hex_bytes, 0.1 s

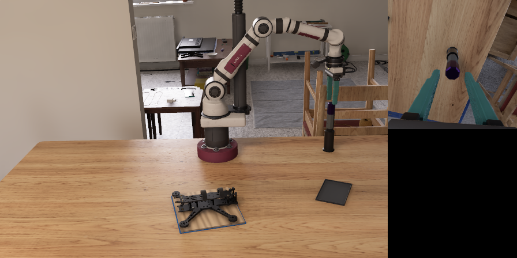R 517 604 1688, 0 100 0, -11 0 99, 46. Camera 830, -2 38 92, 100 6 0

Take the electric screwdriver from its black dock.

8007FF87F7FB7FB7E36CC
